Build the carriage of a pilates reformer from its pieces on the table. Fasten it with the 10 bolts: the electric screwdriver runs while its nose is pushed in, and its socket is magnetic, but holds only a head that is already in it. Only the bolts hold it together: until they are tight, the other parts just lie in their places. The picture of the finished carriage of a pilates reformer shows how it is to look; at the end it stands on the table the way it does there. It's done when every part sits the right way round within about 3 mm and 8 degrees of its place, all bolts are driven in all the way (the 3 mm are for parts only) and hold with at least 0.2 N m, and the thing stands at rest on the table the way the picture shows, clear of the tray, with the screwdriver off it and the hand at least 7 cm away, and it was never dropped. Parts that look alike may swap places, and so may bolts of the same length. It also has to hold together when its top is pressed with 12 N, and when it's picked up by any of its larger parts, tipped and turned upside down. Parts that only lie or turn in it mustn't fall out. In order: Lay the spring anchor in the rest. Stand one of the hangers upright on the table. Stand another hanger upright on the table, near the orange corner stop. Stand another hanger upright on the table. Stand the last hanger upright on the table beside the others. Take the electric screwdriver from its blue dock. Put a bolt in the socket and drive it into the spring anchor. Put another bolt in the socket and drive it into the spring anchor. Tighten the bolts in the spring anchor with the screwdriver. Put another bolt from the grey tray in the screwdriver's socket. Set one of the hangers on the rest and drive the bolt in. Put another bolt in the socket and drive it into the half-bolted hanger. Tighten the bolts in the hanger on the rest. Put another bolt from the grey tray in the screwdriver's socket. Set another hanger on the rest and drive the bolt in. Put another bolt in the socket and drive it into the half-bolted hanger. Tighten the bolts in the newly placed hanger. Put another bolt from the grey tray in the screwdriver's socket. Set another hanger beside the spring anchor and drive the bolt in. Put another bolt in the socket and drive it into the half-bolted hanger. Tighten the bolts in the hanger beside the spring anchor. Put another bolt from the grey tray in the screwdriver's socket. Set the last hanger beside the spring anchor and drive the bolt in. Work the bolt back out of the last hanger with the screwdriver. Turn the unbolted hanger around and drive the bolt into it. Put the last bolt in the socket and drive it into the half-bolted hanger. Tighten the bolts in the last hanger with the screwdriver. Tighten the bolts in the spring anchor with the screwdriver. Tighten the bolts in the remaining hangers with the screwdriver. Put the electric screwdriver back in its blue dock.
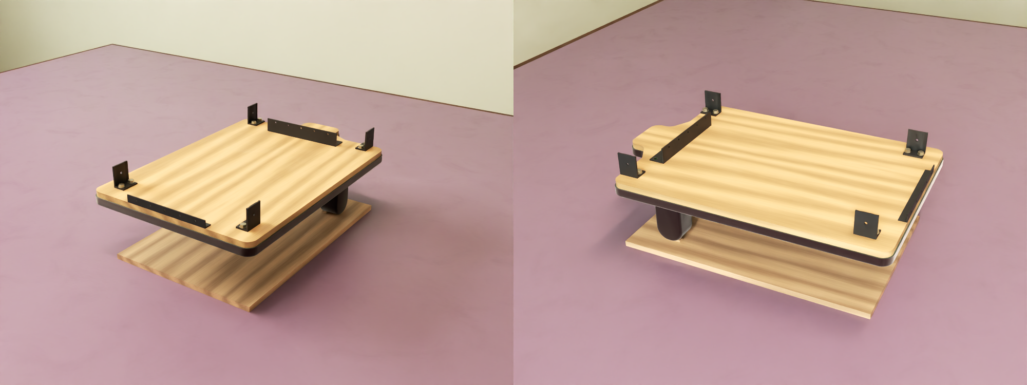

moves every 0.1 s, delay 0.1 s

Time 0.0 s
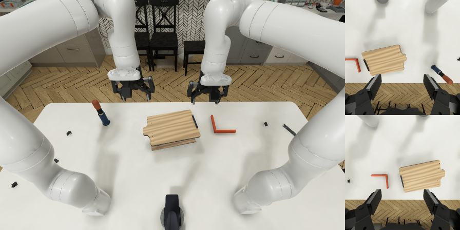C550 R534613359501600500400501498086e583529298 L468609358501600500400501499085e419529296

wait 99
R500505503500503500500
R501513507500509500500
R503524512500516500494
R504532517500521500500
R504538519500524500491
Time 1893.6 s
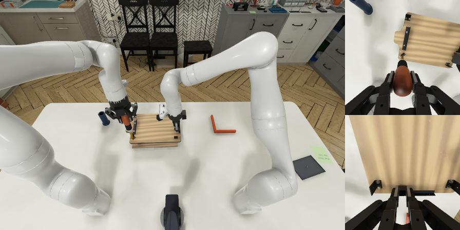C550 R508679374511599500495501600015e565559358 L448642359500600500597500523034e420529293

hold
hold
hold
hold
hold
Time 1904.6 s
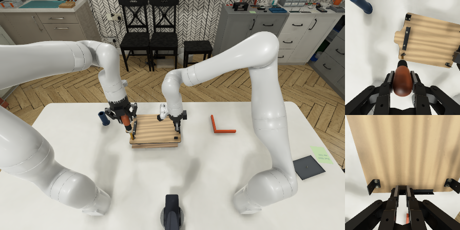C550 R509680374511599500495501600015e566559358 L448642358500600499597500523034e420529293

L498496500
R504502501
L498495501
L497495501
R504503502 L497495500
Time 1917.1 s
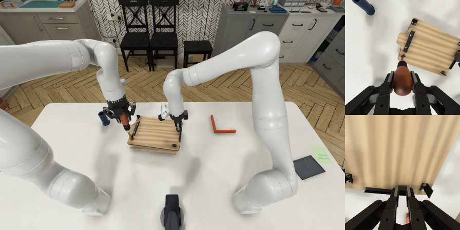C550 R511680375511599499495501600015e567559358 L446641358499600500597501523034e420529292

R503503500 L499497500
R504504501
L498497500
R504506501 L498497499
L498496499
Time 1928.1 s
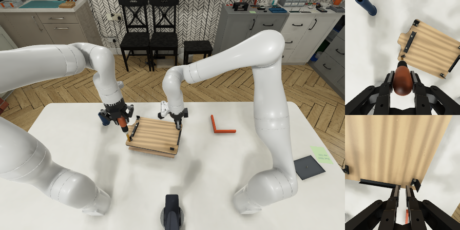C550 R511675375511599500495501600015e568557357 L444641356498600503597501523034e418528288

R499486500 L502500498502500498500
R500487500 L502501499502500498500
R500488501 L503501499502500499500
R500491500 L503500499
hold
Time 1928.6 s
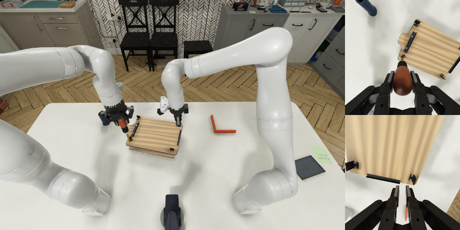C550 R510668375511599500495501600015e570554354 L444642356499600505597500523034e418528286

hold
hold
hold
hold
hold
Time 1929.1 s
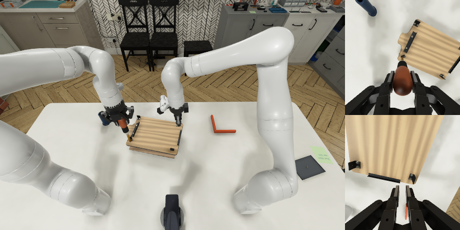C550 R510667375511599500495501600015e570554353 L445642355499600506597500523034e417528286

hold
hold
hold
hold
hold
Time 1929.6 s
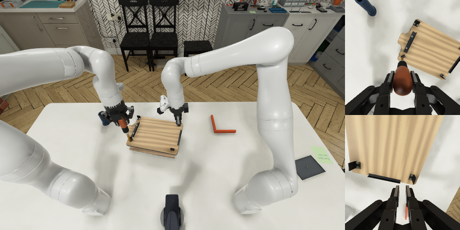C550 R510667375511599500495501600015e570554353 L445642355499600506597500523034e417528286

hold
hold
hold
hold
hold
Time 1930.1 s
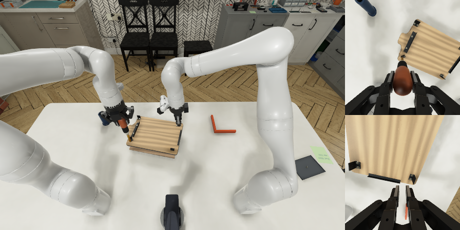C550 R510667375511599500495501600015e570554353 L445642355499600506597500523034e417528286

hold
hold
hold
hold
hold
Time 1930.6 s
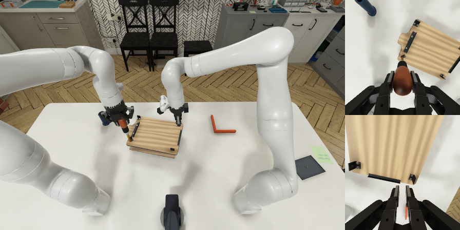C550 R510667375511599500495501600015e570554353 L445642355499600506597500523034e417528286

hold
hold
hold
hold
hold
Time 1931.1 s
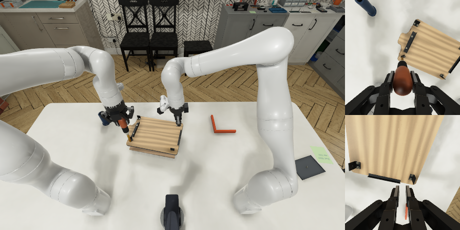C550 R510667375511599500495501600015e570554353 L445642355499600506597500523034e417528286

hold
hold
hold
hold
hold
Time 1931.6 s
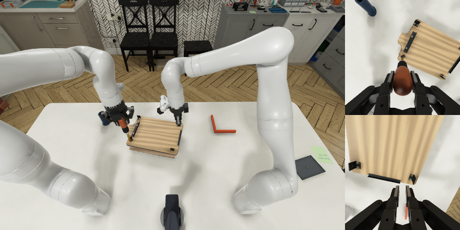C550 R510667375511599500495501600015e570554353 L445642355499600506597500523034e417528286

hold
hold
hold
hold
hold
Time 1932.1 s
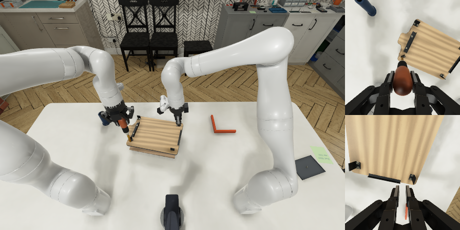C550 R510667375511599500495501600015e570554353 L445642355499600506597500523034e417528286

hold
hold
hold
hold
hold
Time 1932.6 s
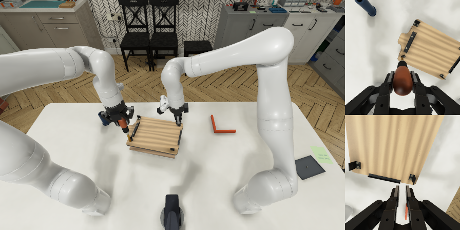C550 R510667375511599500495501600015e570554353 L445642355499600506597500523034e417528286

hold
hold
hold
hold
hold
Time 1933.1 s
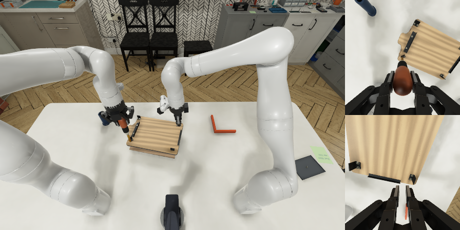C550 R510667375511599500495501600015e570554353 L445642355499600506597500523034e417528286

hold
hold
hold
hold
hold
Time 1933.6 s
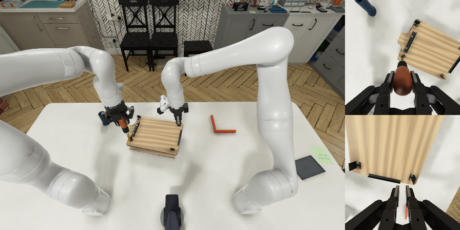C550 R510667375511599500495501600015e570554353 L445642355499600506597500523034e417528286

hold
hold
hold
hold
hold
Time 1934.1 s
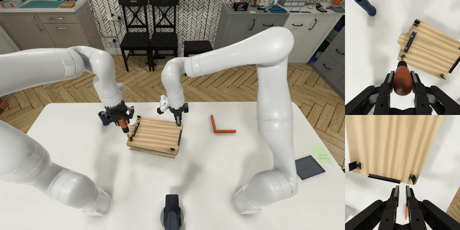C550 R510667375511599500495501600015e570554353 L445642355499600506597500523034e417528286

hold
hold
hold
hold
hold
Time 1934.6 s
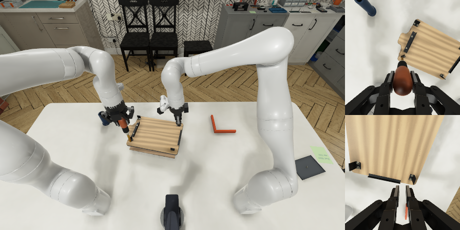C550 R510667375511599500495501600015e570554353 L445642355499600506597500523034e417528286

hold
hold
hold
hold
hold
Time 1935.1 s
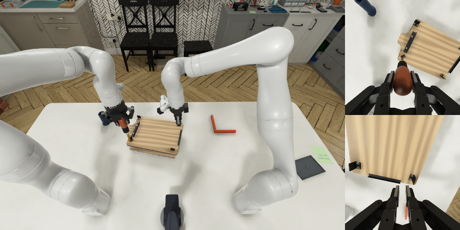C550 R510667375511599500495501600015e570554353 L445642355499600506597500523034e417528286

hold
hold
hold
hold
hold
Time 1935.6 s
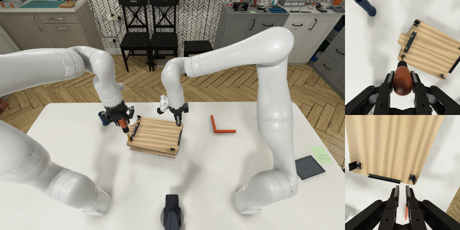C550 R510667375511599500495501600015e570554353 L445642355499600506597500523034e417528286

hold
hold
hold
hold
hold
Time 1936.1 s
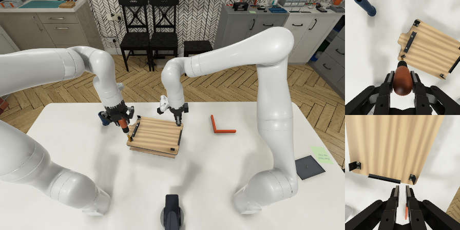C550 R510667375511599500495501600015e570554353 L445642355499600506597500523034e417528286

hold
hold
hold
hold
hold
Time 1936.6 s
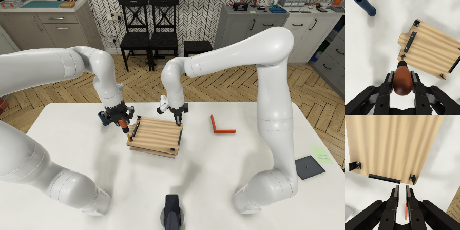C550 R510667375511599500495501600015e570554353 L445642355499600506597500523034e417528286

hold
hold
hold
hold
hold
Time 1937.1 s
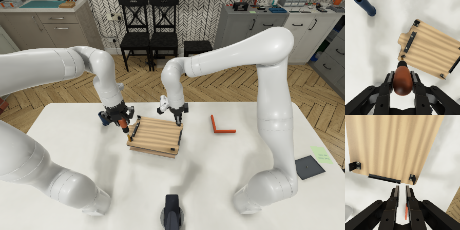C550 R510667375511599500495501600015e570554353 L445642355499600506597500523034e417528286

hold
hold
hold
hold
hold
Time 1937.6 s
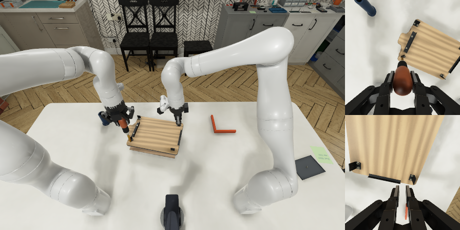C550 R510667375511599500495501600015e570554353 L445642355499600506597500523034e417528286

hold
hold
hold
hold
hold
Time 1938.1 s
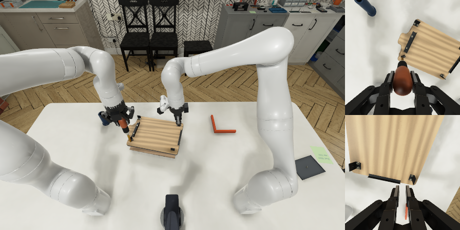C550 R510667375511599500495501600015e570554353 L445642355499600506597500523034e417528286

hold
hold
hold
hold
hold
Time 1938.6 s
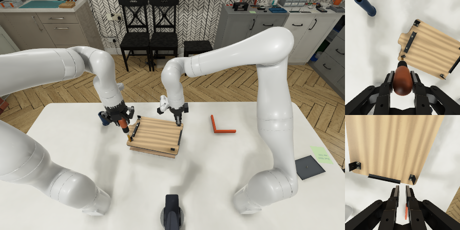C550 R510667375511599500495501600015e570554353 L445642355499600506597500523034e417528286

hold
hold
hold
hold
hold
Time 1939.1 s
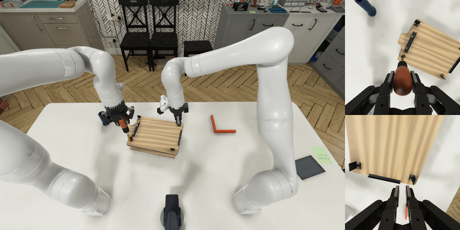C550 R510667375511599500495501600015e570554353 L445642355499600506597500523034e417528286

hold
hold
hold
hold
hold
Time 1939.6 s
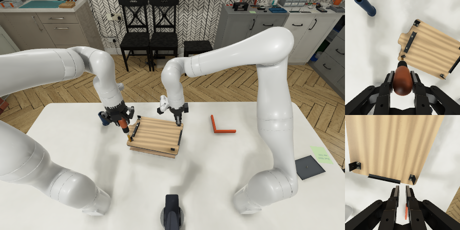C550 R510667375511599500495501600015e570554353 L445642355499600506597500523034e417528286

hold
hold
hold
hold
hold
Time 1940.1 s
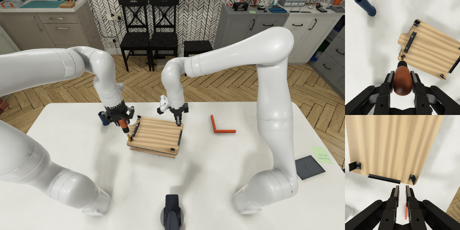C550 R510667375511599500495501600015e570554353 L445642355499600506597500523034e417528286

hold
hold
hold
hold
hold
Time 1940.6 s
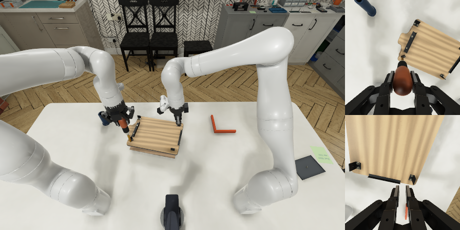C550 R510667375511599500495501600015e570554353 L445642355499600506597500523034e417528286

hold
hold
hold
hold
hold
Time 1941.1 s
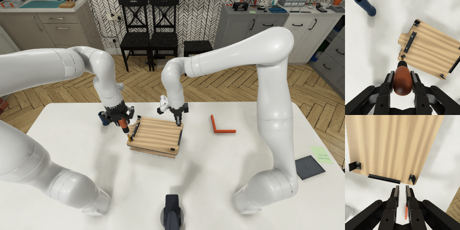C550 R510667375511599500495501600015e570554353 L445642355499600506597500523034e417528286

hold
hold
hold
hold
hold
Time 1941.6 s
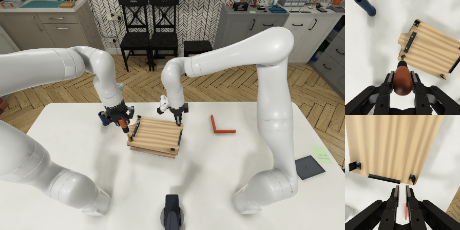C550 R510667375511599500495501600015e570554353 L445642355499600506597500523034e417528286

hold
hold
hold
hold
hold
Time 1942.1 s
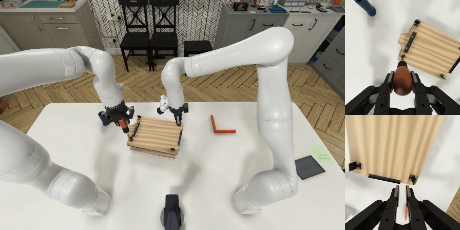C550 R510667375511599500495501600015e570554353 L445642355499600506597500523034e417528286

hold
hold
hold
hold
hold
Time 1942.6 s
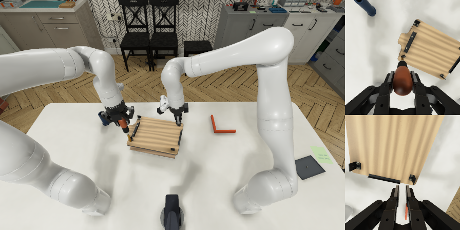C550 R510667375511599500495501600015e570554353 L445642355499600506597500523034e417528286

hold
L501500500500500500516
hold
hold
L499500499
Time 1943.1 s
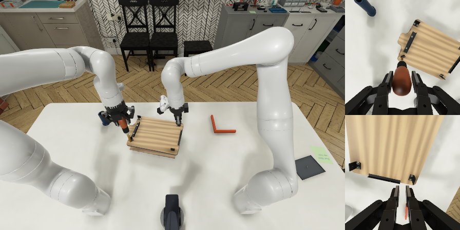C550 R510667375511599500495501600015e570554353 L445642356499600506597500523051e418528286

hold
hold
hold
hold
hold
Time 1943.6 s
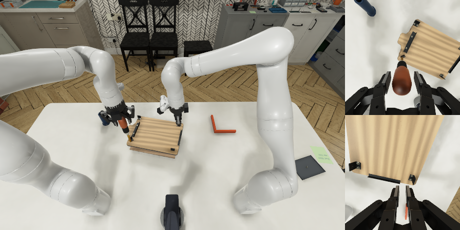C550 R510667375511599500495501600015e570554353 L445642355499600506597500523051e417528286

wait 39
L500500500499500500500
L500501500497500500500
L500501500496500500500
L500500500497500499500
L500500500
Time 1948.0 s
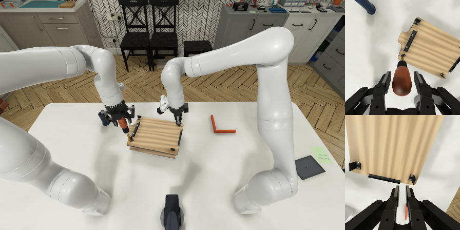C550 R510667375511599500495501600015e570554353 L445643355499600503597500523051e418528288

L500500500499500500500
hold
L500500500
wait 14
L499499500
hold
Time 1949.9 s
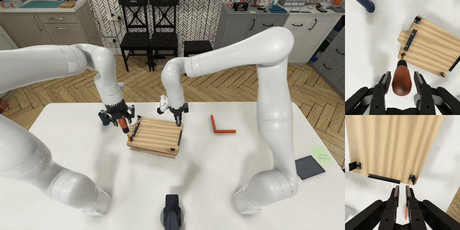C550 R510667375511599500495501600015e570554353 L445643355499600501597500523051e419528289

L499500500500499500500
L500500500
L500500500500500500460
L500500500500500500460
L500500500500500500460
